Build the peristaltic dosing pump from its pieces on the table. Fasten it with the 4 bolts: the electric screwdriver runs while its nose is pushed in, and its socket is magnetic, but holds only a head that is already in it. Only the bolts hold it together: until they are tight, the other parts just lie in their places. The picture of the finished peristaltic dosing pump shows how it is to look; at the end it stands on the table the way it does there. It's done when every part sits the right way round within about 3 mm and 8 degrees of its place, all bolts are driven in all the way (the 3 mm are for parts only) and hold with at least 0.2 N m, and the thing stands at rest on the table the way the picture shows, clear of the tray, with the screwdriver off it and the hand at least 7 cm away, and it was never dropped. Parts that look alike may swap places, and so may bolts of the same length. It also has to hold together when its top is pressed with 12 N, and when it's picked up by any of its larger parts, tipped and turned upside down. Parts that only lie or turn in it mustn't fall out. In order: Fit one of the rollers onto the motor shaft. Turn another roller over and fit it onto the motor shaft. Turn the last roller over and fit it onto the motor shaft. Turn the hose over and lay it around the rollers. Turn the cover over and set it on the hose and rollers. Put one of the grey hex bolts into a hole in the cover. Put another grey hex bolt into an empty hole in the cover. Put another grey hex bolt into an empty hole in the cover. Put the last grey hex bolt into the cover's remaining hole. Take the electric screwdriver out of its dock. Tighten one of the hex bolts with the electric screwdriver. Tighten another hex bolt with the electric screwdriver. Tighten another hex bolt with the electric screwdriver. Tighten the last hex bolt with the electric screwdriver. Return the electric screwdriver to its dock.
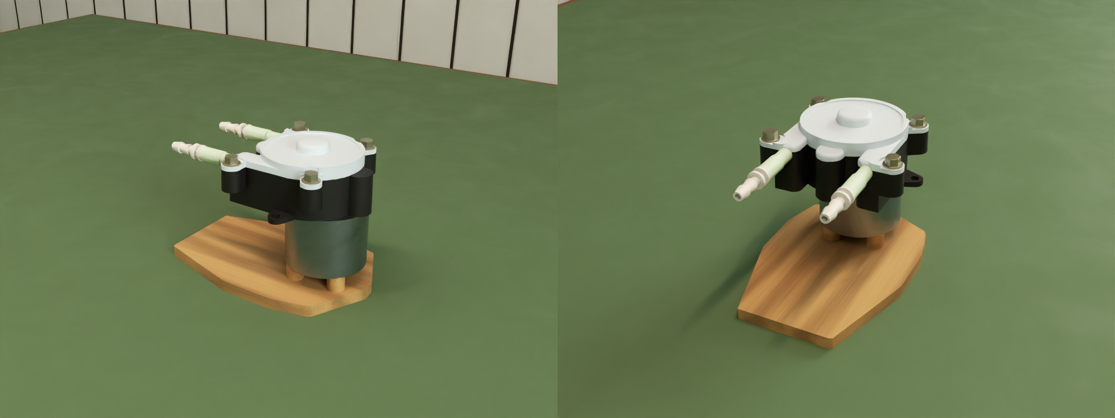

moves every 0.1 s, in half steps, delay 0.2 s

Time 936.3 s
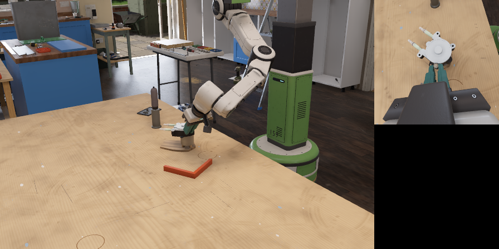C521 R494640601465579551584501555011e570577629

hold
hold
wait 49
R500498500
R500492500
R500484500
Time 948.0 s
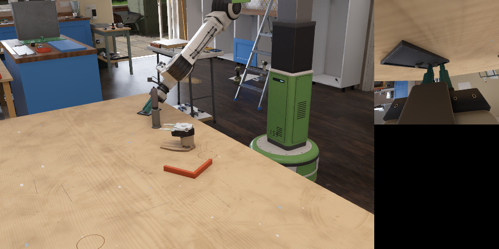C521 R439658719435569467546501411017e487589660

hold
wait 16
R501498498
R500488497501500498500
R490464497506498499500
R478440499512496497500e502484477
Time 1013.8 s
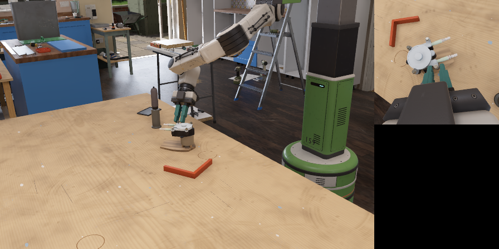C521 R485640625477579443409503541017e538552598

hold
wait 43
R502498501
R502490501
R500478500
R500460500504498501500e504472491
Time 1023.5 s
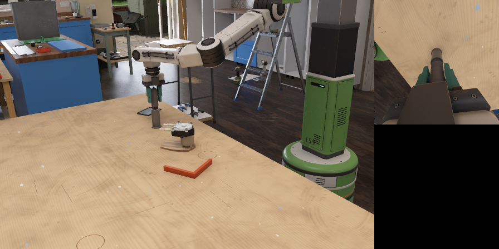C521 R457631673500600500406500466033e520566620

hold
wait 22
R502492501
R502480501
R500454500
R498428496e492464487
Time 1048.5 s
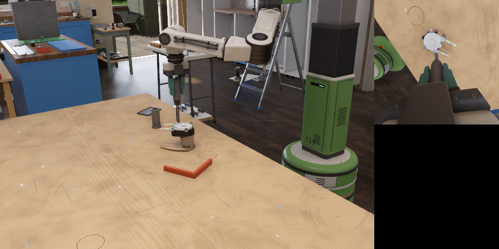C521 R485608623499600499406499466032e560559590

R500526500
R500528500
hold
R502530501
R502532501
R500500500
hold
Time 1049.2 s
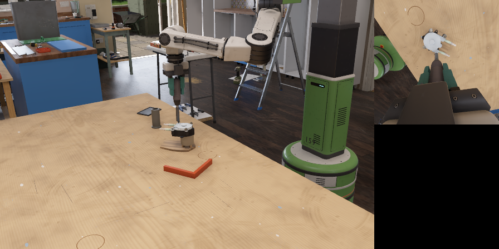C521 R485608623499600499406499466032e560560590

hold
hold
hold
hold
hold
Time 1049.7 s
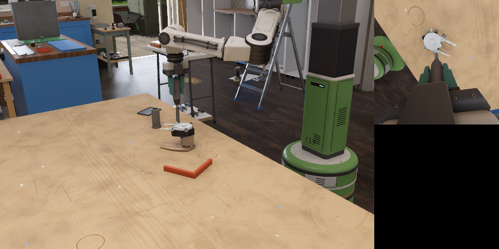C521 R485608623500600499406499466032e559560590

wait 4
R502502501
R502498501
R502496501
R502494501
R500490500
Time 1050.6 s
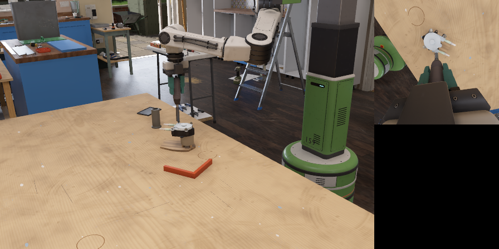C521 R485607623500600499406499466032e559559590

R500492500
hold
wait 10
R503500500
R504504498
R503506500
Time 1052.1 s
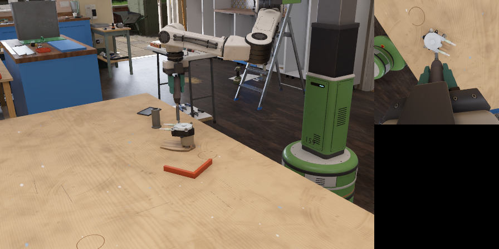C521 R485606623500600499406500466032e559559590

R500504500
R499502502
R497504500
hold
R499504502
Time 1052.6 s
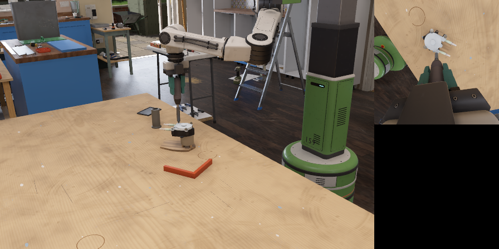C521 R485607623500600499406500466032e560560590

R499506502
hold
R499508502
R499510502
R500512500
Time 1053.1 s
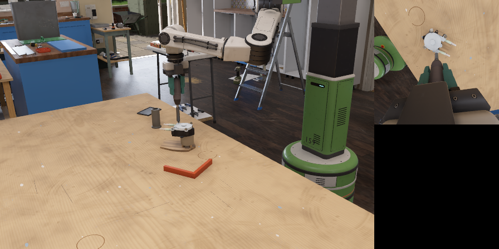C521 R485608623500600499406500466032e559560590

R501512498
hold
R500512500
hold
R501514498
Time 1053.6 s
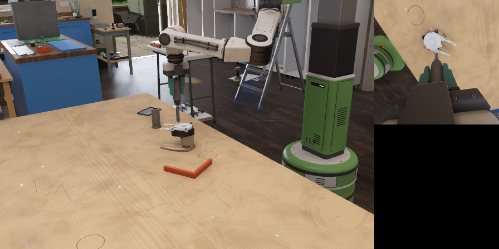C521 R485608624500600499406499466032e560560590

R501516498
hold
R500518500
hold
R500520500
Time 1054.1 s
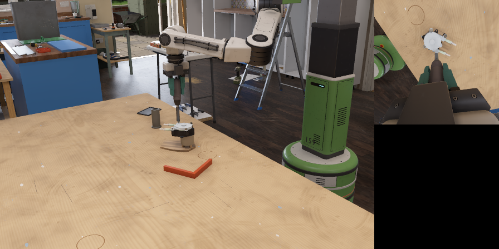C521 R485608624500600500406500466032e560561590

R500522500
hold
R501524498
R501526498
hold
R500528497
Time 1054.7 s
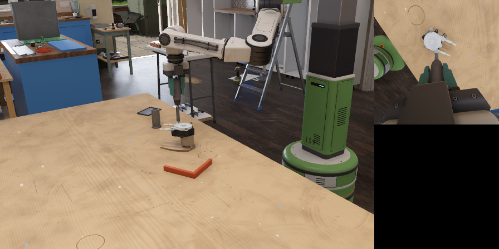C521 R485608624500600500406500466032e560561590

hold
hold
hold
R500530500
hold
R498500499500500500500
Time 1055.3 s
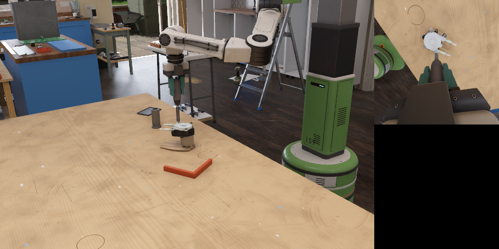C521 R485608624500600500406500466032e560561591

R500500497500500500500
R500502500
hold
R500504500
hold
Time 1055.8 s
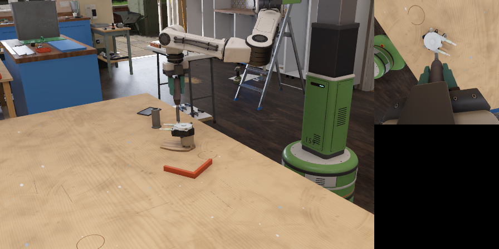C521 R485608624500600500406500466032e560561590

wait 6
R501502498497500500500
R503498500
R503494500
R500492500
R500490500
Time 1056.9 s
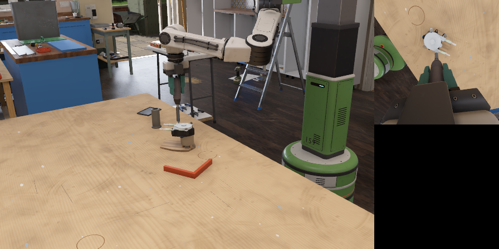C521 R485607624500600499406499466032e560560590

hold
R500496500
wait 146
R500500503
R502502504
R502502504
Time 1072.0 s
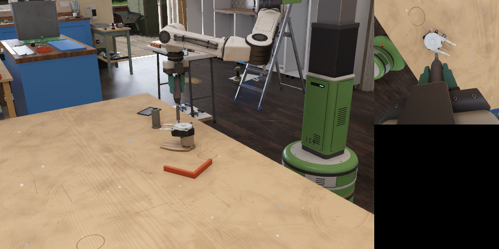C521 R485606623500600499406499466032e560560590

R502502501
R500502500
R500502500
hold
R500502503
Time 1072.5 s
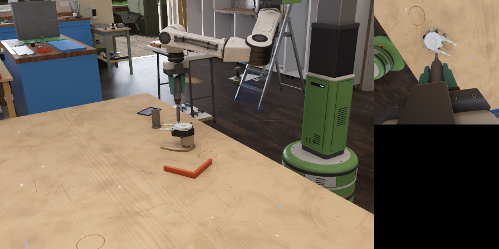C521 R485607624500600499406499466032e560561590

R499502502
hold
hold
R498504499
hold
hold
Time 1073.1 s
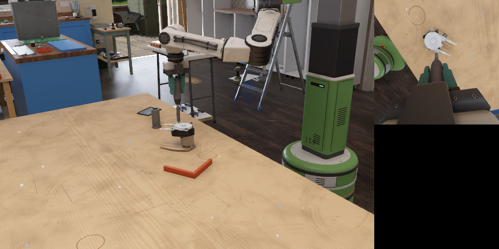C521 R485608624500600499406500466032e559561591

R497502498
hold
R498504499
hold
R498506499
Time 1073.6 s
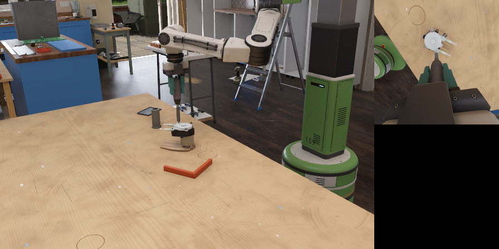C521 R485608624501600499406501466032e559561591

hold
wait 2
R497504500
hold
hold
R500504500
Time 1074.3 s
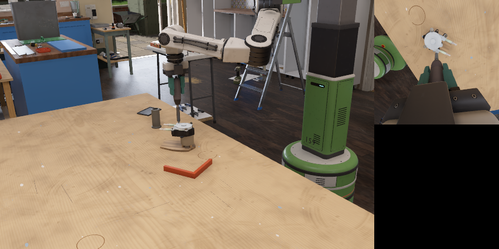C521 R485608624501600499406501466032e559561591

hold
R500504497
hold
R498506499
hold
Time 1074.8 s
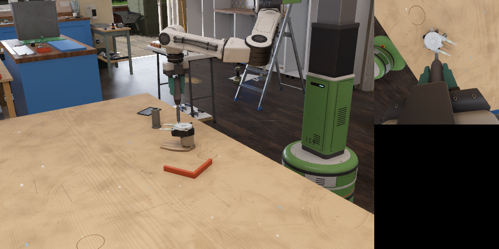C521 R485608624500600499406500466032e559561591

R497506500
hold
R497504498
hold
hold
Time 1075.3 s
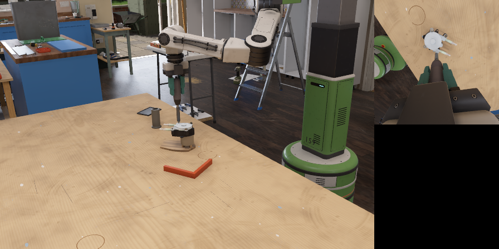C521 R485608624501600499406500466032e559561591

hold
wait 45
R496504499
hold
hold
R497504498
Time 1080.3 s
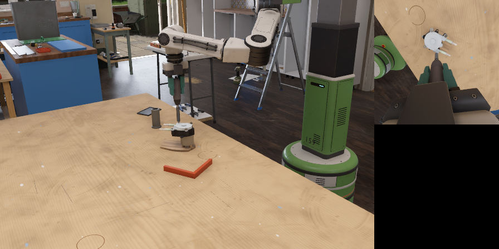C521 R485608624501600499406501466032e559561591

R495504496
hold
hold
hold
hold
hold
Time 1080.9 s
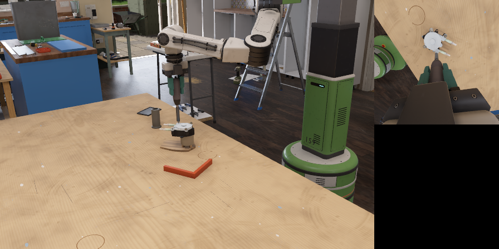C521 R484608624501600500406501466032e558561591

hold
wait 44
R497502500
R499498502
R500494500
R500492500
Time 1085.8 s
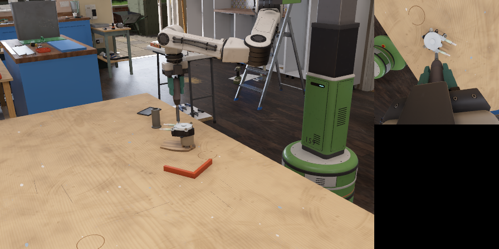C521 R484608624501600499406501466032e558561591

R504490495
R505490489
R507492483e510488493
R508496481
R505498486
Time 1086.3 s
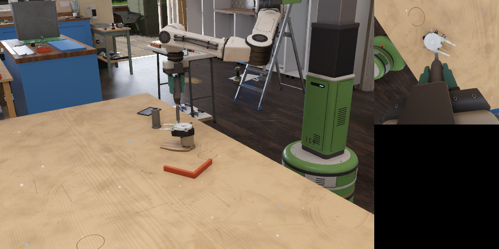C521 R485606623500600499406499466032e560560590

R502498494
hold
hold
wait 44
R500498507
R499498512
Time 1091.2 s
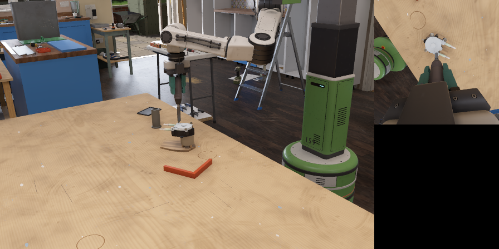C521 R486606620500600499406499466032e562559589

R499498519
R498498520
R500500517
R500502510
hold
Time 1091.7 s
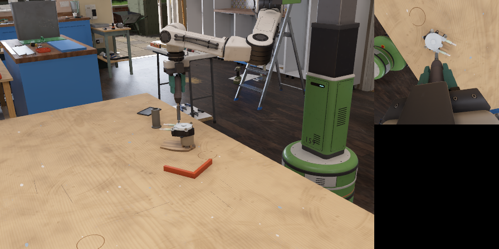C521 R486606623500600499406499466032e560560590

hold
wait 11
R499500502
R499502502
hold
R502502501
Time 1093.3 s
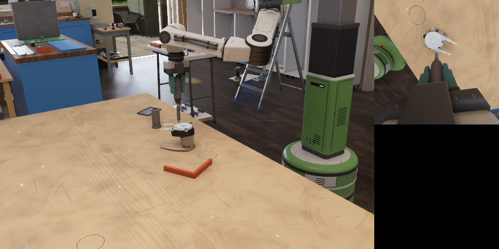C521 R485607625500600499406499466032e560560590

hold
R500502500
hold
hold
R500502497
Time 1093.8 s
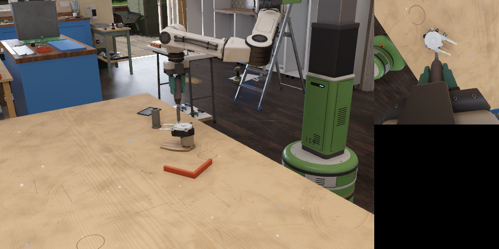C521 R485607625500600499406499466032e560561591

hold
R500502497
R498502499
R497500498
hold
R497500498
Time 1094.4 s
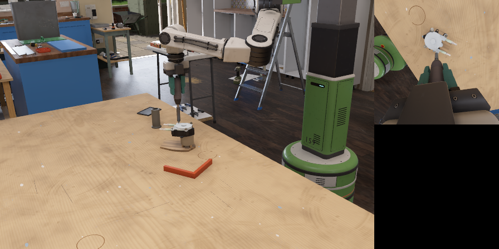C521 R485608624500600499406500466032e559561591

hold
R495502496
hold
hold
hold
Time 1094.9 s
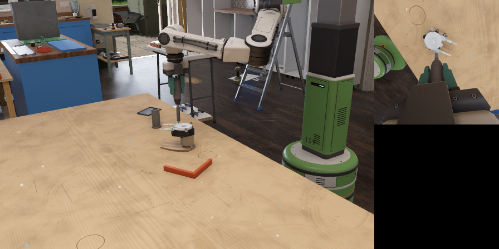C521 R485608624501600500406501466032e559561591

hold
hold
hold
hold
hold
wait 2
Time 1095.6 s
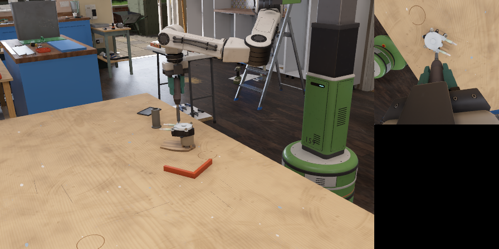C521 R485608624501600500406501466032e559561591

hold
hold
hold
hold
hold
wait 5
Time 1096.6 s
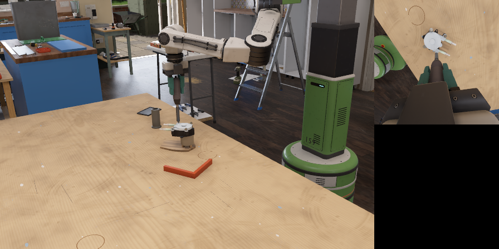C521 R485608624500600499406500466032e559561591

hold
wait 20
R500502500
hold
hold
hold
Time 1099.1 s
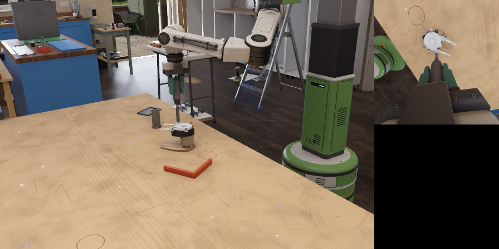C521 R485608624500600499406500466032e559561591

hold
R500500500
R500498500
R503496502
R505492504
R508490506e502490497
R508492506
R508496506e504488495
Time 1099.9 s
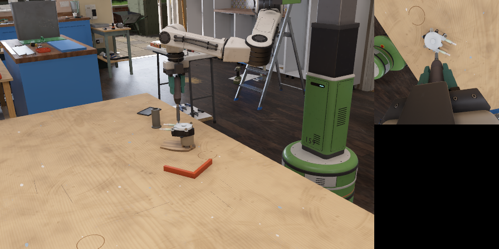C521 R485607624500600499406499466032e559561591

R510498507
R511500505e505486494
R509504504e505484494
R503506502
R502508501
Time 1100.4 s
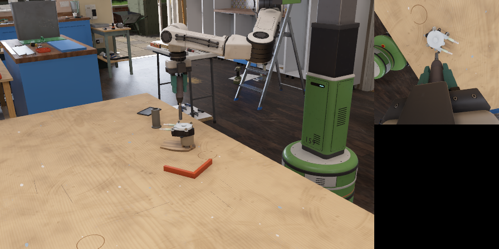C521 R488607626500600499406499466032e561558589

hold
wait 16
R500498500
R498498499
hold
R497498500
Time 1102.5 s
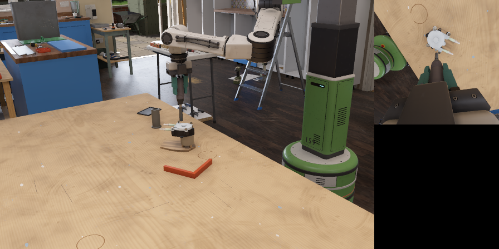C521 R488608626500600499406499466032e561557589

R497498500
R497496498
R497496498
hold
hold
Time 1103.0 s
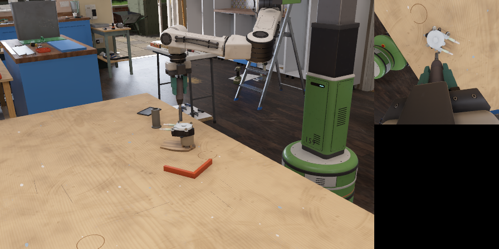C521 R487608626500600499406500466032e561557589

R497496498
hold
hold
hold
hold
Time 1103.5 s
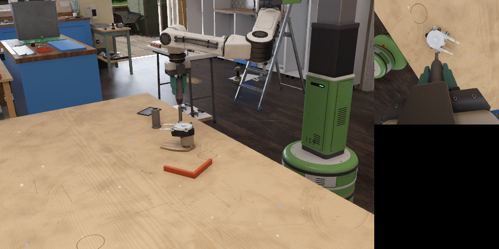C521 R487608626501600500406501466032e560557589

R498498499
hold
hold
hold
hold
